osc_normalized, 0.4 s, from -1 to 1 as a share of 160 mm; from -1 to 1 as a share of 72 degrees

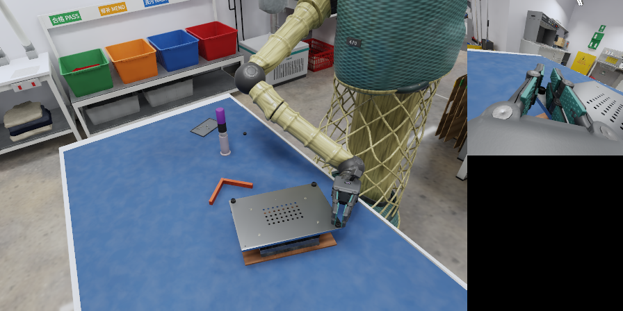R 642 340 119, 87 49 0, 49 -87 0, 15. Base. Camera 1188 669 831, -42 -67 -61, -80 59 -9

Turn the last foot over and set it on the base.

[0.000, 0.002, 0.002, -0.002, -0.003, 0.000, 0.42, 0.000, 0.000, 0.000]
